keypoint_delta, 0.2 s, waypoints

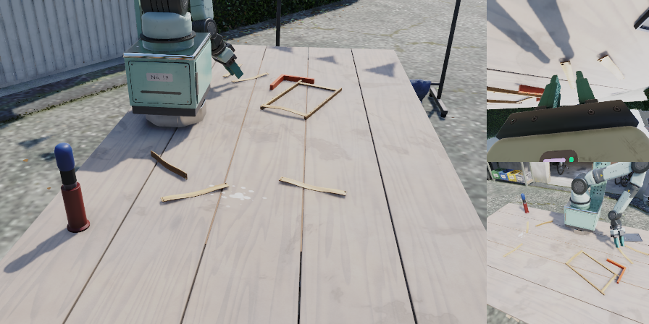R -29 595 1775, 49 80 34, -57 0 82, 32. Camera 634, 0 48 88, 100 0 0

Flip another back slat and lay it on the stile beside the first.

R497504499505496502505497502
